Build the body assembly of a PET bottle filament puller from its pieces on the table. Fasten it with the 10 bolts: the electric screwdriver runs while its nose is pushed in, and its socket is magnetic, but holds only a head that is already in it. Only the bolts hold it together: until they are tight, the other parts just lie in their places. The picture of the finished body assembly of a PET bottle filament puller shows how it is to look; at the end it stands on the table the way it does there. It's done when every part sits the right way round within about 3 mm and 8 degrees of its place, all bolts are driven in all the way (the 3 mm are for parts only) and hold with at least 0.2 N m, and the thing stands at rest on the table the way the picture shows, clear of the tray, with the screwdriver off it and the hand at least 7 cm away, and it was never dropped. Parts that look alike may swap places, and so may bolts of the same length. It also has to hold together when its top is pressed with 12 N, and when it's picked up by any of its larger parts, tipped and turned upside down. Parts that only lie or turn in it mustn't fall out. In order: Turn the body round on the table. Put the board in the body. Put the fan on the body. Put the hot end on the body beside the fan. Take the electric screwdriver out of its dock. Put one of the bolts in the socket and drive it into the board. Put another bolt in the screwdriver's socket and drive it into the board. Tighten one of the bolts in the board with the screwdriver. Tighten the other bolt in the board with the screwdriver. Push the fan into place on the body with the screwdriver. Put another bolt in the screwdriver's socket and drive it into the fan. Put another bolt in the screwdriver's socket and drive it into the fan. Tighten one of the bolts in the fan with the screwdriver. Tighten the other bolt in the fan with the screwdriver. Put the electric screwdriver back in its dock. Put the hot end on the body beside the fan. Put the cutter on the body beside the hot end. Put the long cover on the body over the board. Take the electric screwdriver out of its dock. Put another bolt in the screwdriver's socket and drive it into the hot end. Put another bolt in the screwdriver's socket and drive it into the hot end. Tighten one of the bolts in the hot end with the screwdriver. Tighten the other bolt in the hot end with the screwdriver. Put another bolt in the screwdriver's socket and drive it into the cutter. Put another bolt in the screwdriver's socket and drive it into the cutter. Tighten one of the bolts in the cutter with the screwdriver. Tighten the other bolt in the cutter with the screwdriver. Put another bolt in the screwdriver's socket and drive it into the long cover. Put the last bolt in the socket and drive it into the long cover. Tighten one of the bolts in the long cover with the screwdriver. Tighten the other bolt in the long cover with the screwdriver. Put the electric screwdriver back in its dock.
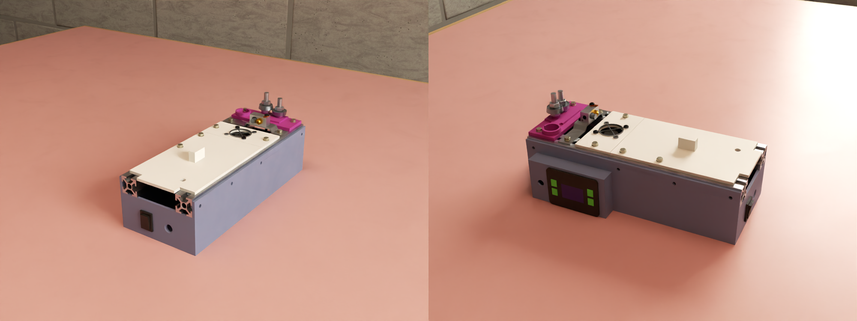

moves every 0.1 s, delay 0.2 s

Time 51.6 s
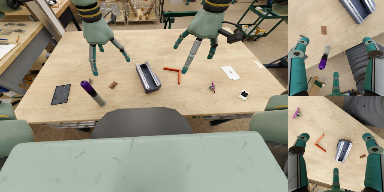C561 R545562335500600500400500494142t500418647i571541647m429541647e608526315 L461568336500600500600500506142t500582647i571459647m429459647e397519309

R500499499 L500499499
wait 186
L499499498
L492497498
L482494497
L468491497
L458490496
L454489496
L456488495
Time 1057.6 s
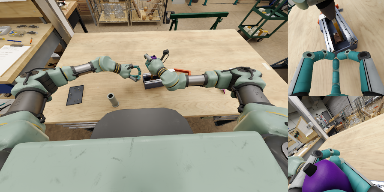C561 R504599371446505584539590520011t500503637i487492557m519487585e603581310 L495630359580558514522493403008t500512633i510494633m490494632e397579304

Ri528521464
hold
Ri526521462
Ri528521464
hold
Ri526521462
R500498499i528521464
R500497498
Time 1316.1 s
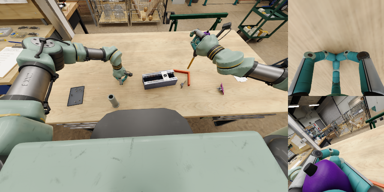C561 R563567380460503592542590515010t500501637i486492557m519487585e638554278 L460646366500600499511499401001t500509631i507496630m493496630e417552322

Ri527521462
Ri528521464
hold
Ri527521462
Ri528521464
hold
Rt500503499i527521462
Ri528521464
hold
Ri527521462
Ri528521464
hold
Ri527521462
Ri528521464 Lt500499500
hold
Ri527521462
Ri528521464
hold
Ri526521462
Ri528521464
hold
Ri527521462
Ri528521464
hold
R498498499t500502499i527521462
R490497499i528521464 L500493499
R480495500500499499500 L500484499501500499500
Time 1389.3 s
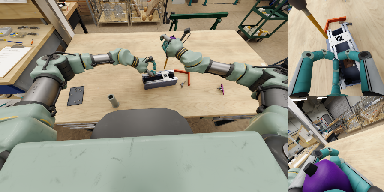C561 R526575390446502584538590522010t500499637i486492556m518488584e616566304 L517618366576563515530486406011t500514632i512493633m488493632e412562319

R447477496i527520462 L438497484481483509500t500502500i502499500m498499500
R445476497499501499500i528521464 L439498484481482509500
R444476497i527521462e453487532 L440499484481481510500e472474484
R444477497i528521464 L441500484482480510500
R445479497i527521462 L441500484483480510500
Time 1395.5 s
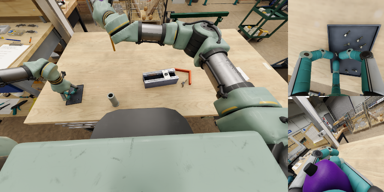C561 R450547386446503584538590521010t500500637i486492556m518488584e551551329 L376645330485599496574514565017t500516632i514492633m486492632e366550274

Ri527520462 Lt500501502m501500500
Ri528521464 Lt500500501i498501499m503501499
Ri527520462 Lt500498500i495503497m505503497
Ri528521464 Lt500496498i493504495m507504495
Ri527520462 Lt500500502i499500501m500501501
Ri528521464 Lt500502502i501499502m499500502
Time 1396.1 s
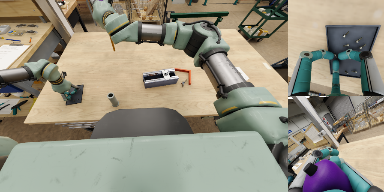C561 R450547386446503584538590521010t500500637i486492556m518488584e551551329 L376645330485599497575514565012t500514631i512493631m488493632e366551274

Ri527520462 Lt500500501i499501500m501501500
Ri528521464 L501499498t500498500i495503497m505503497
Ri527520462 Lt500497499m506503496
Ri528521464 Li496502498
Ri527520462 Lt500498500i497502499m503501499
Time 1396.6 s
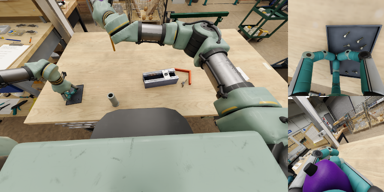C561 R450547386446503584538590521010t500500637i486492556m518488584e551551329 L376645330485599497575514565004t500511630i508495630m492495630e366551274

Ri528521464 L502498500t500500501i499501500m501500500
Ri527520462 L504498501501499499500
Ri528521464 L505498502501499496500t500500501i499501500m501500500
Ri527520462 L504498502502498493500
Ri528521464 L502499501502497492500t500500501i499500500m501500501
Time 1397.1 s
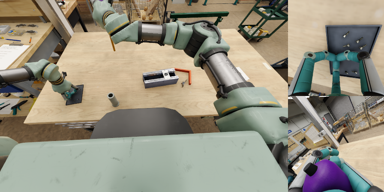C561 R450547386446503584538590521010t500500637i486492556m518488584e551551329 L377645330485599497575514565001t500509630i507496630m493496630e366551274

Ri527520462 L502499501502497492500i500500501m500500501
Ri528521464 L502498501502498493500t500501501
Ri527520462 L501498501502498494500
Ri528521464 Lt500502501i501499500m499499501
Ri527520462 Lt500503501i503498501m497498501
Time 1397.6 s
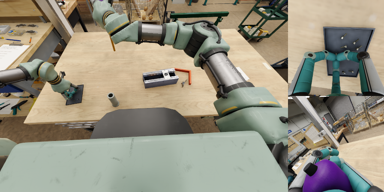C561 R450547386446503584538590521010t500500637i486492556m518488584e551551329 L378645332497600499573503568001t500509631i507496631m493496631e365552272

Ri528521464 Lt500504501i505497501m495497501
Ri527520462 Lt500504501m495497501
Ri528521464 Lt500503501i505497501m496497501
Ri527520462 Lt500504501i506496502m496497501
Ri528521464 L501498498t500505501i506496502m496497501
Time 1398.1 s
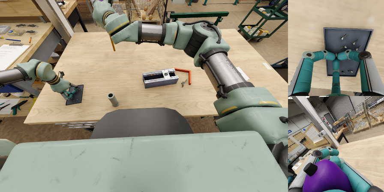C561 R450547386446503584538590521010t500500637i486492556m518488584e551551329 L378645332500600500573501569009t500513632i510494631m489494632e364552271

Ri527521462 L501497498m496498501
Ri528521464 L501493499t500502501i505497502m498499501
Ri527521462 L501488500t500499500m500501500
Ri528521464 L502488500i501499501m501501500
Ri527520462 Li498501500
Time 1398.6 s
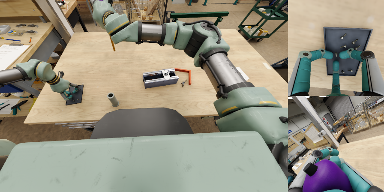C561 R450547386446503584538590521010t500500637i486492556m518488584e551551329 L378645332499600500573501569021t500518633i516491632m484491633e364552270

Ri528521464 Lt500499500
Ri527520462 Li497502499m501500500
Ri528521464
Ri527520462
Ri528521464
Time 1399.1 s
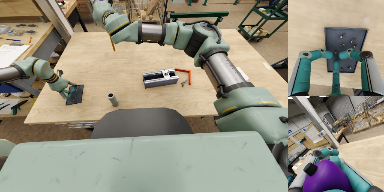C561 R450547386446503584538590521010t500500637i486492556m518488584e551551329 L378642332500600500573501569017t500516633i515492633m485492633e364551270

Ri527520462
Ri528521464
Ri527520462
Ri528521464
Ri527520462
Ri528521464
Rt500502498i527520462
Ri528521464
Ri527520462
Ri528521464
Ri527521462
Ri528521464
Rt500501500i526521462
Ri528521464
Ri527520462
Ri528521464
Ri527520462
Ri528521464
Rt500502500i527520462
Ri528521464
Ri527520462
Ri528521464
Ri527520462
Rt500503498i528521464
Ri527520462 L501499499500497500500
Ri528521464 L501500499500492500500
Ri527520462 L501502499500489500500
Ri528521464 L501504499500489500500
Ri527520462 L501506499500493500500
Ri528521464 L501507498
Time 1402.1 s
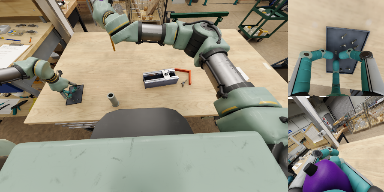C561 R450547386446503584538590521010t500500636i486492556m518488584e551551329 L379643332500600500567501574017t500516633i514492633m486492633e364552270

Ri527520462 L501505498500499500500
Ri528521464
Ri527520462 Li501499501
Ri528521464
Ri527520462 Li501499502
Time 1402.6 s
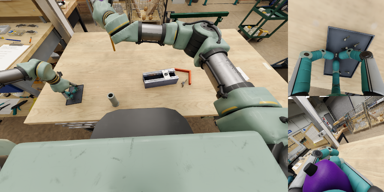C561 R450547386446503584538590521010t500500636i486492556m518488584e551551329 L378645332500600500562500578016t500516633i513493631m486492633e364553271

Ri528521464 Li502498502
Ri527520462
Ri528521464
Ri527520462 L501501498i502498503
Ri528521464 Lt500501500
Ri527520462 Li503498503
Ri528521464 Lt500497500i499500502m502502500
Ri527520462 Lt500498499i499501500m502502499
Ri528521464 Lt500496498i496502498m505503497
Rt500503499i527520462 Lt500495497i493504496m507504495
Ri528521464 Li494503497
Ri527520462 L501497498
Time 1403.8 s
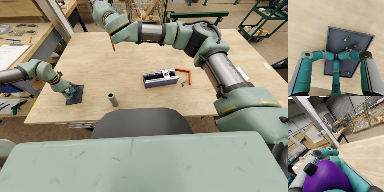C561 R450547386446503584538590521010t500500636i486492556m518488584e551551329 L378645332500600500562501578011t500514632i511494631m488493632e364553271

Ri528521464 L502499498t500498499i497501499m503502499
Ri527520462
Ri528521464 Lt500497500
Ri527520462 L501499499i497502498m503501499
Ri528521464 Lt500499501i499501500m501500501
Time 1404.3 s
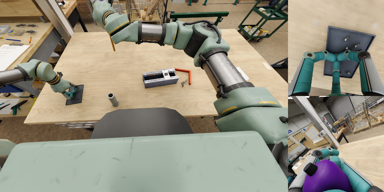C561 R450547386446503584538590521010t500500636i486492556m518488584e551551329 L378646332500600499562501578001t500510629i507496629m493497629e365553271

Ri527520462
Ri528521464 Li498501500
Ri527520462 Lt500499500
Rt500502500i528521464
Ri527520462
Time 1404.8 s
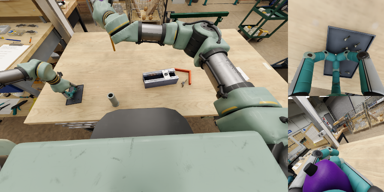C561 R450547386446503584538590521009t500500636i486492556m518488584e551551329 L378646332500600499562501578000t500509631i507496630m494496630e364553271

Ri528521464 Li498502499m502501500
Ri527520462
Ri528521464 Lm502501499
Ri527520462 Lt500498500
Ri528521464
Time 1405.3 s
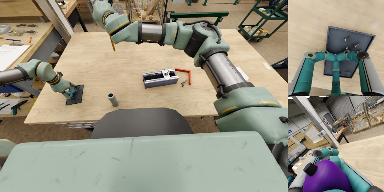C561 R450547386446503584538590521010t500499637i486492556m518488584e551551329 L378645332500600499562501578000t500509631i507496631m494496631e364553271

Rt500503498i527520462
Ri528521464 Li497502498m502501499
Ri527520462
Ri528521464
Ri527520462
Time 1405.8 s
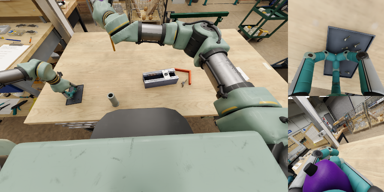C561 R450547386446503584538590521010t500500637i486492556m518488584e551551329 L378645332500600500562501578000t500508631i507496631m494496631e364553271

Ri528521464
Ri527520462
Ri528521464
Ri527520462
Rt500502499i528521464
Ri527520462
Ri528521464
Ri527520462
Ri528521464
Rt500501499i527520462
Ri528521464
Ri526520462 L501495499
Ri528521464 L502488499
Ri527520462 L504477500501501499500m503502499
Ri528521464 L508467500503504497500i497502498
Rt500502499i527520462 L518464503507511491500t500498499
Ri528521464 L533466508512519483500
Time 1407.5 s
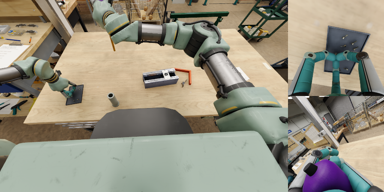C561 R450547386446503584538590521010t500499636i486492556m518488584e551551329 L379641332501600500563500578000t500508632i507496631m494496631e364552270

Ri527520462 L544470512516526478500
Rt500503499i528521464 L550473514520528477500i496502498
Ri526520462 L551474514523528477500
Ri528521464 L552474513526527478500
Ri527520462 L552474513528526479500t500497499
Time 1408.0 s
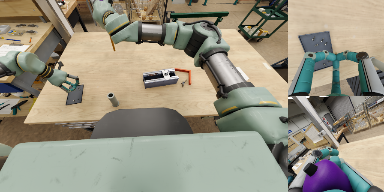C561 R450547386446503584538590521010t500499636i486492556m518488584e551551329 L399626338535592518580461545000t500508632i507496632m494497631e361551261

Ri528521464 L552475514530524480500
Ri526520462 L552476515532522481500
Ri528521464 L552476515535520482500i496503497m504502498e503517506
Ri526520462 L553476514537518483500
Ri528521464 L552475514538515484500
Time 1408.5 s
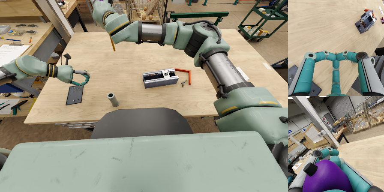C561 R450547386446503584538590521010t500500637i486492556m518488584e551551329 L421615345567566534572431494000t500508632i507496632m494496632e360555260

Ri527520462 L552476514538513485500t500497498
Ri528521464 L553476514539510485500
Ri526520462 L555478514539507486500
Ri528521464 L554479515536504487500e529569514
Ri526520462 L549484515528502490500e533566515
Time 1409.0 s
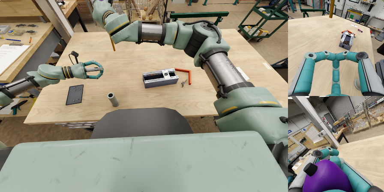C561 R450547386446503584538590521010t500500637i486492556m518488584e551551329 L445603352587524544548437439000t500508632i507496632m494496632e363568264

Ri528521464 L542489516517501493500e533552517
Ri526520462 L533494514508500497500e527534518
Ri528521464 L526495511
Ri527520462 L517497506e513512511
Ri528521464
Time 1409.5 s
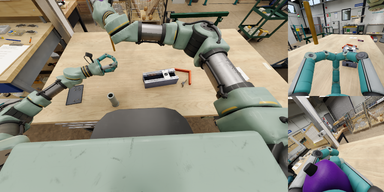C561 R450547386446503584538590521010t500500637i486492556m518488584e551551329 L464597359589499545539455420000t500508632i507496632m494496632e376592271

Ri526520462 L503499500
Ri528521464
Ri526520462
Ri528521464
Ri526520462
Ri528521464
Ri527520462
Ri528521464
Ri526520462
Ri528521464
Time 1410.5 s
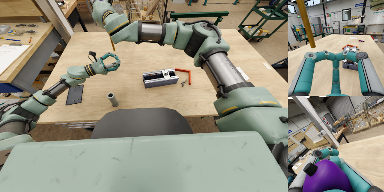C561 R446546385446503584538590522010t500500637i486492556m518488584e548550328 L464596359589499545540455420000t500508632i507496632m494496632e376594271

Ri526520462
Ri528521464
Ri527520462
Ri528521464
Ri526520462
Ri528521464
Ri526520462
Ri528521464
Ri526520462
Ri528521464
Ri527520462
Ri528521464
Ri526520462
Ri528521464
Rt500502499i526520462
Ri528521464
Ri527520462
Ri528521464
Ri526520462
R503498495i528521464
R507499487i526520462
R512500478i528521464
R515500471i527520462
R515502472i528521464
R511505480i526520462
R506506489i528521464
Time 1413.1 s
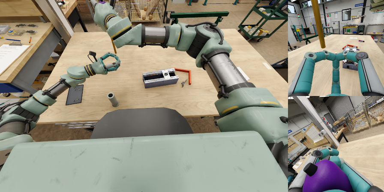C561 R449546378446503584538590522010t500500637i486492556m518488584e551551328 L464596359589499545540455420000t500508632i507496632m494496632e376594271

Ri527520462
Ri528521464 L501498499
R501498498i526520462
Ri528521464
Ri526520462
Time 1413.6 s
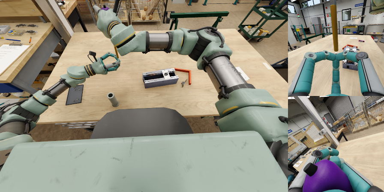C561 R452549374446503584538590522010t500500637i486492556m518488584e553554328 L464596359589499545540455420000t500508632i507496632m494496632e376594271

Ri528521464
Ri527520462
Ri528521464
Ri526520462
Ri528521464
Ri526520462
Ri528521464
Ri527520462
Ri528521464
Ri526520462
Ri528521464
Ri526520462
Ri528521464
Ri527520462
Ri528521464
Ri526520462
Ri528521464
Ri526520462
Ri528521464
Ri527520462
Ri528521464
Ri526520462
Ri528521464
Ri526520462
Ri528521464
Ri527520462
R503499499i528521464
R504499499i526520462
R504499499499499499500i528521464
Ri526520462
Ri528521464
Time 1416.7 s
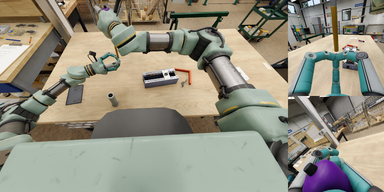C561 R452549373446503584538590522010t500500637i486492556m518488584e554554328 L464596359589499545540455420000t500508632i507496632m494496632e376594271

Ri527520462
Ri528521464
Ri526520462
Ri528521464
Ri526520462
Ri528521464
Ri527520462
Ri528521464
Ri526520462
Ri528521464
Ri527520462
Ri528521464
Ri526520462
Ri528521464
Ri526520462
Ri528521464
Ri527520462
Ri528521464
R501499499i526520462
R500501499i528521464
R499503500i526520462
R499504501i528521464
R500504501i527520462
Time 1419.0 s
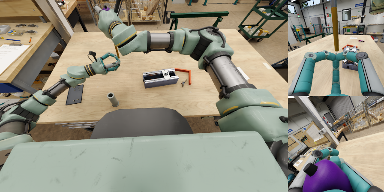C561 R452549374445503584538590522010t500500637i486492556m518488584e554554328 L464596359589499545540455420000t500508632i507496632m494496632e376594271

R501504501i528521464
R502504501i526520462
R502505501i528521464 Lt500496498i495503497m505503497
Ri527520462 Lt500496497i494504496m506503496
Ri528521464 Lt500495497i494505495m507504495
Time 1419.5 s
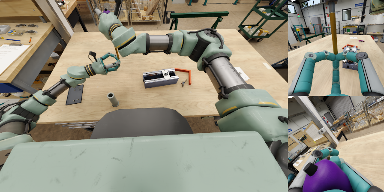C561 R452552375445504584539590521010t500500637i486492556m518488584e554555328 L464596359589499545540455420000t500507632i506495632m494496632e376594271

Ri526520462 Li493505495
R501502499i528521464
Ri527520462
R501503499i528521464 Li494505494
Ri527520462
